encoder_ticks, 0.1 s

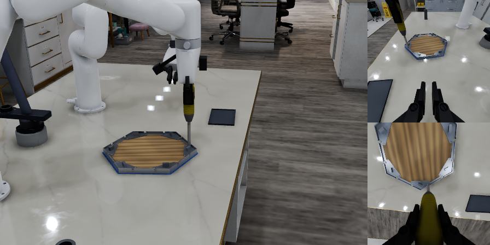R joints 37 29 2 85 -1 66 -150, 539 49 186, 0 1 -100, -15 99 1, 34. L joints -54 9 22 134 45 81 -147, 408 349 144, 0 -86 -52, -100 0 0, 12. Camera 814 -1153 620, -22 89 -39, 97 23 -2
2467,2378,2070,3013,2041,2796,340,34,1433,2148,2301,3574,2555,2964,379,12

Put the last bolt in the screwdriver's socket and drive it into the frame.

2469,2381,2069,3017,2037,2791,344,0,1433,2149,2301,3574,2555,2964,379,12
